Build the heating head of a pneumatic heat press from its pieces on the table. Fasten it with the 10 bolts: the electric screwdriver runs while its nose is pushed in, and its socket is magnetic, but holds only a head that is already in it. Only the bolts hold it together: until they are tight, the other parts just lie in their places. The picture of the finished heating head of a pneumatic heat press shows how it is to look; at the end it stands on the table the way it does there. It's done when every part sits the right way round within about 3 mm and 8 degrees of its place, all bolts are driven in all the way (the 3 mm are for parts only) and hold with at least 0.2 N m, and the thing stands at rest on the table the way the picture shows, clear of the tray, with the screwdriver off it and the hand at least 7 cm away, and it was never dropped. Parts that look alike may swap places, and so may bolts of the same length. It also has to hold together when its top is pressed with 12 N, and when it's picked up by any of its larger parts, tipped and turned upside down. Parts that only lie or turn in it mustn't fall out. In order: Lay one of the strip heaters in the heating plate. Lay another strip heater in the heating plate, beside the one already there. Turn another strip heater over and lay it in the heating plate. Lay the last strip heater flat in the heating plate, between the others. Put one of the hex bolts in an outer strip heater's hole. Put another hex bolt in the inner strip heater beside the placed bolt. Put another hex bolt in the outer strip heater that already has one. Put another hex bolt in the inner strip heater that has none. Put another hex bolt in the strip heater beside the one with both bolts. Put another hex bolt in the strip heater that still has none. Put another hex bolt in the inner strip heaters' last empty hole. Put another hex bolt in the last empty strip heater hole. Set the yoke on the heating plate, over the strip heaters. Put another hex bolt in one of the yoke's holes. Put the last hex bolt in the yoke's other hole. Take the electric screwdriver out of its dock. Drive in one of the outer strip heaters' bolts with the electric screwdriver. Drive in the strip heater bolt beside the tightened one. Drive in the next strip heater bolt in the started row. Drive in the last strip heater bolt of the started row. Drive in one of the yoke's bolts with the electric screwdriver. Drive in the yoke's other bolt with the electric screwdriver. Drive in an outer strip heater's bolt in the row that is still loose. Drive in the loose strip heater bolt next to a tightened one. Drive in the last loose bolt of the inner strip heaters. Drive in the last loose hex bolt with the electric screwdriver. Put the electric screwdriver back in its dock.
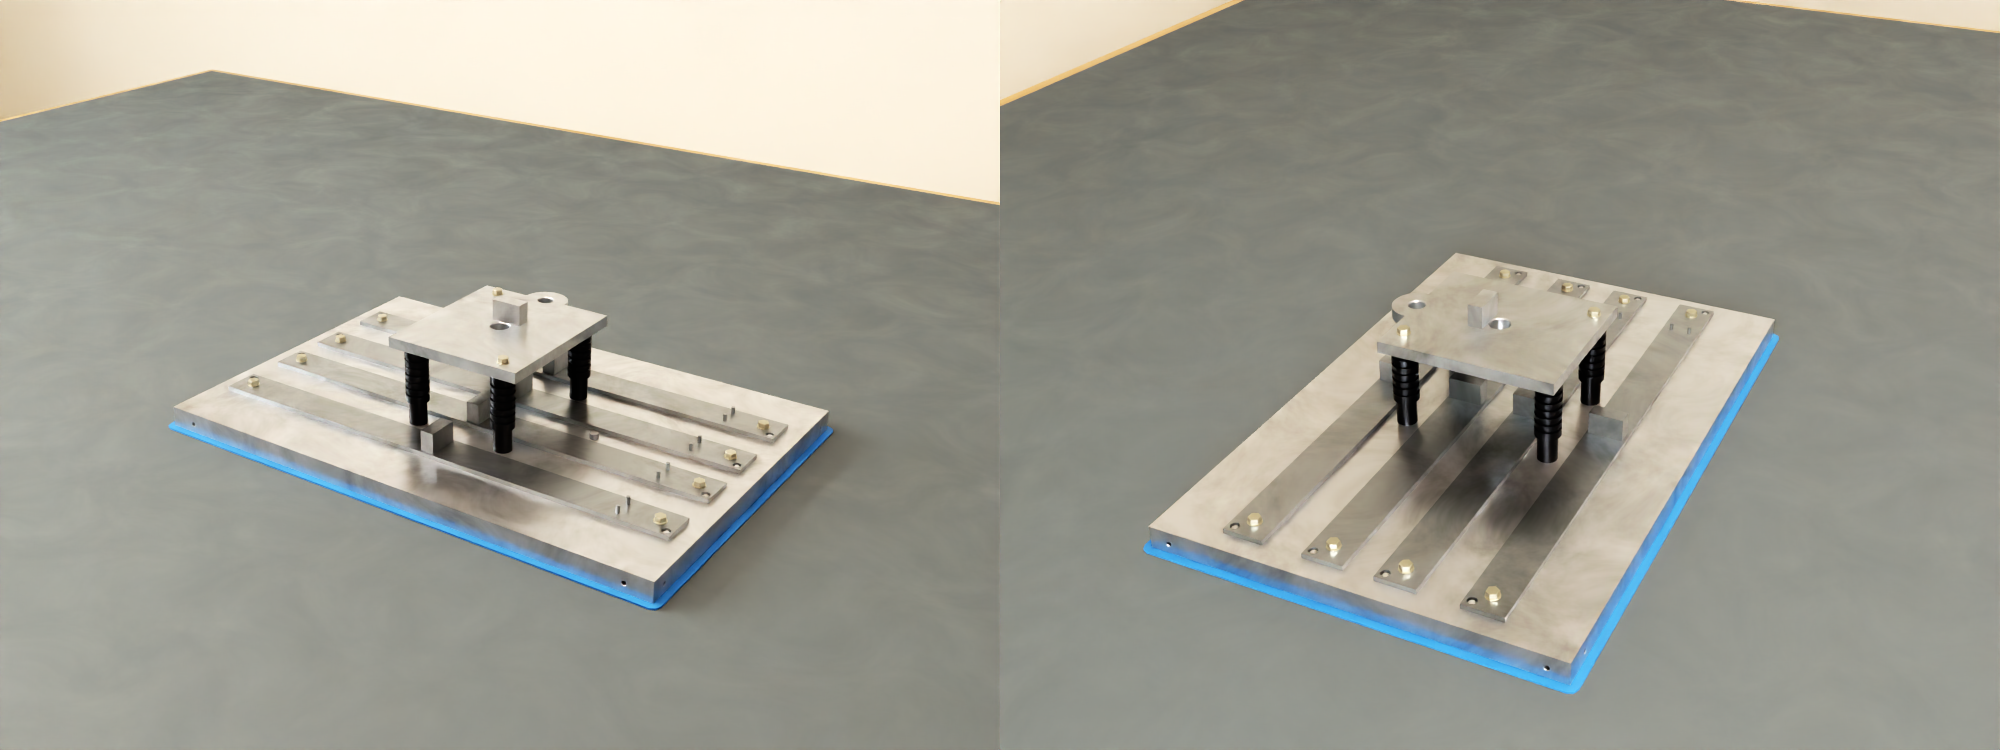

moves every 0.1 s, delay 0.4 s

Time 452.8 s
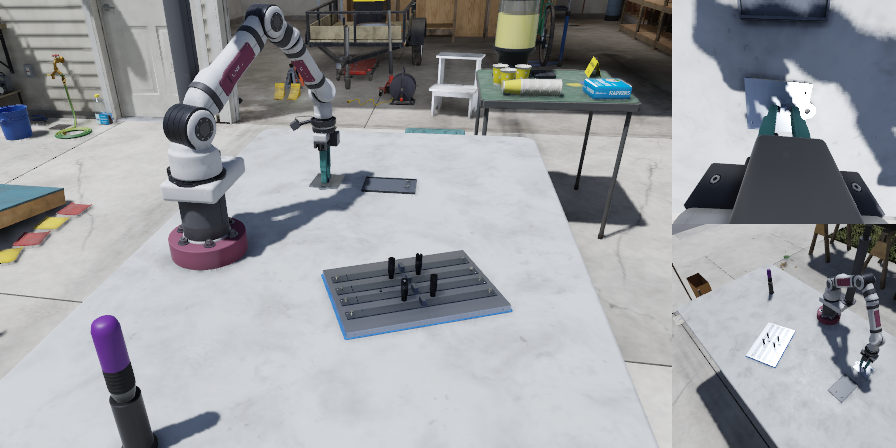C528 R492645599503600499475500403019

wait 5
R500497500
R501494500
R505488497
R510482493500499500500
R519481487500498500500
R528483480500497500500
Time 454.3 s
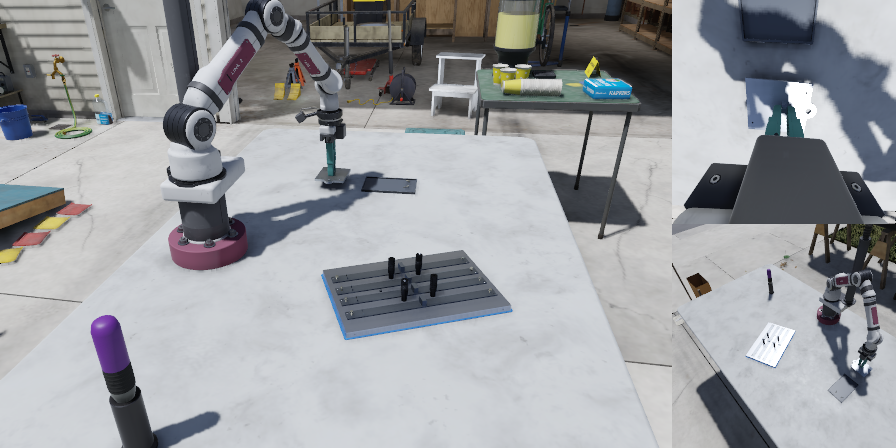C528 R498638595503600499476500403007

R534488459499495499500
R532488458500496500500
R530489455500496500500
R528490453499495500500
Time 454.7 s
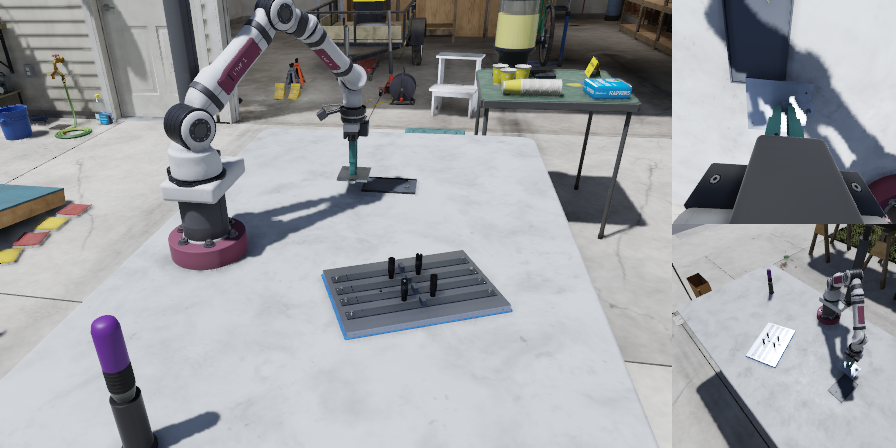C528 R514633581503600500483500401007

R526490452499495499500
R524489451499495499500
R521491450499495499500
R519493449499496500500
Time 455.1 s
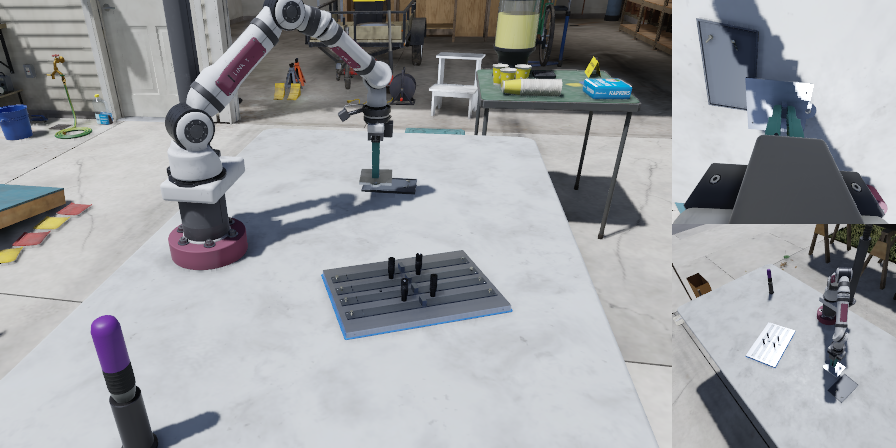C528 R527628563503600500490501401007

R516493449499496500500
R514493449499495500500
R511494448500495500500
R509495447500495500500
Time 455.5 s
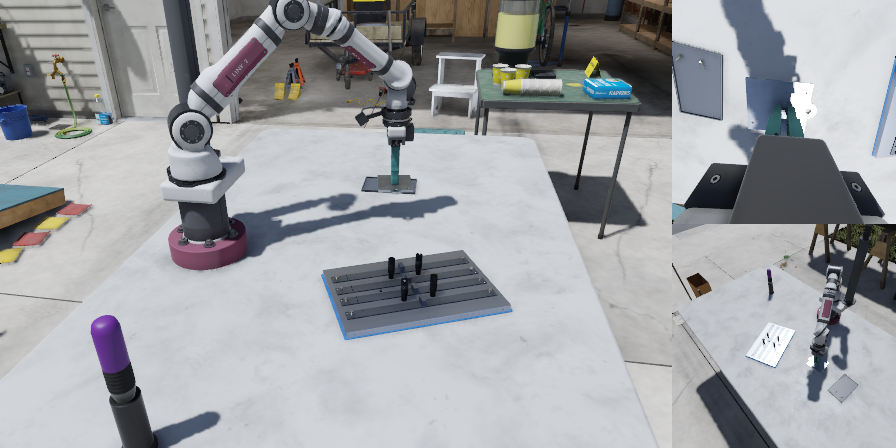C528 R537625543503600500497500400007

R506496447499496499500
R504498446499496499500
R501499446499495500500
R499499446499495500500
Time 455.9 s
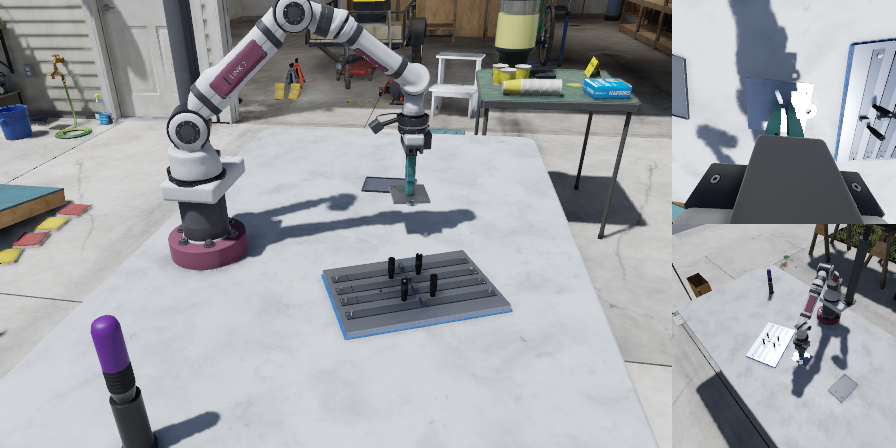C528 R543622522503600501504501400007

R496499445499495500500
R493500445499496500500
R490500445499496500500
R488501446499495500500
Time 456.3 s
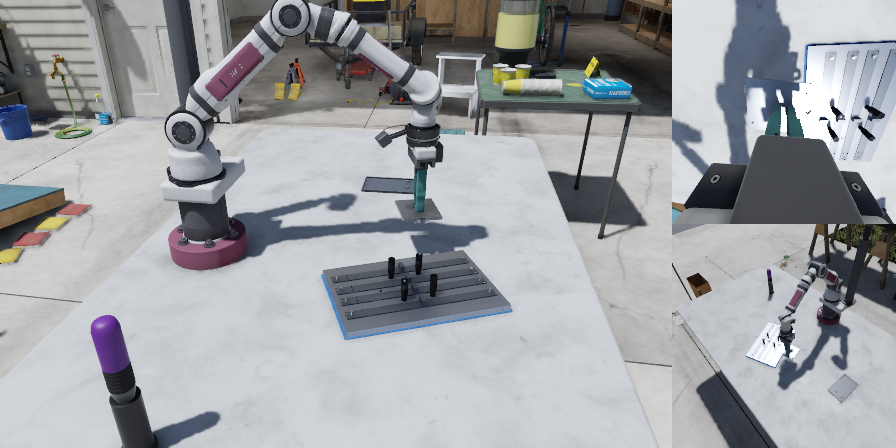C528 R544622502503600501510501400007

R487502451499495500500
R488504458499496500500
R490506469
R494508481500499501500
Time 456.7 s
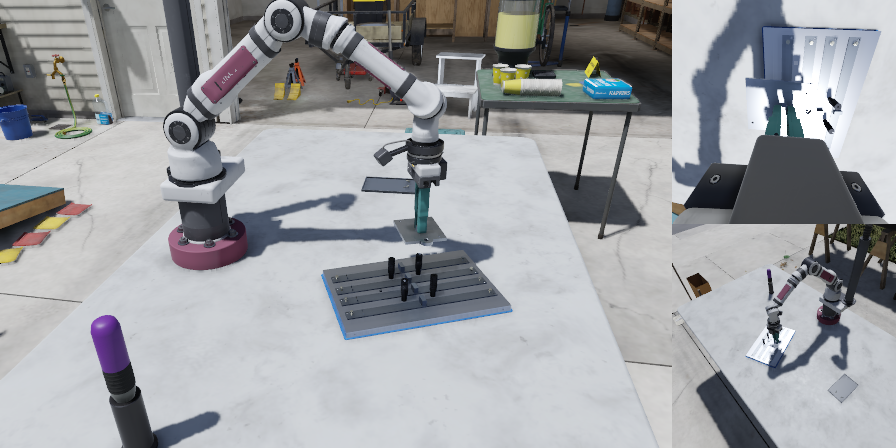C528 R542622477503600501517500401007

R497507490500499501500
R499506496
hold
hold
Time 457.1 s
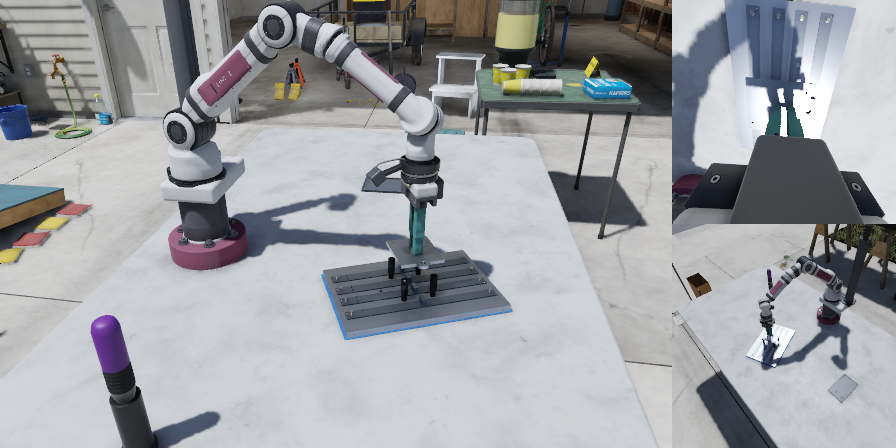C528 R538624462503600501522500402007

hold
R500499500
hold
hold
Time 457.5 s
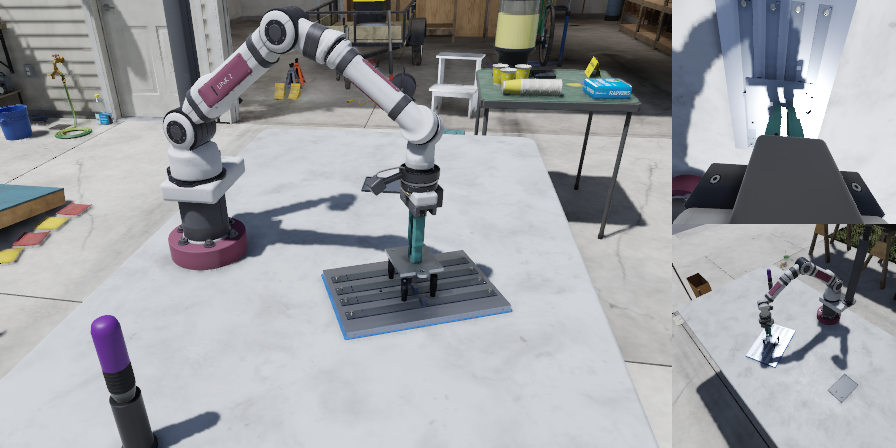C528 R537627460503600501522500403007

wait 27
R499500500
R499502500500500499500
R499503500
R500503500
R500503500
R500503500
hold
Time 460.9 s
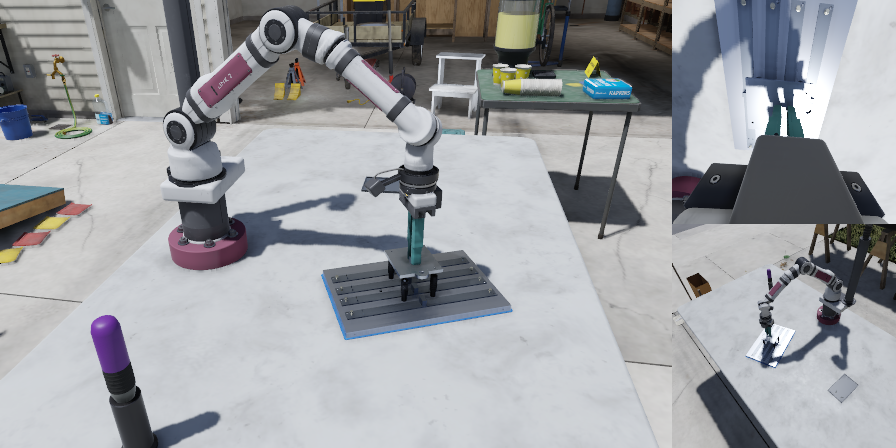C528 R537628460503600500522500403007

R500501501
hold
R500501500
hold
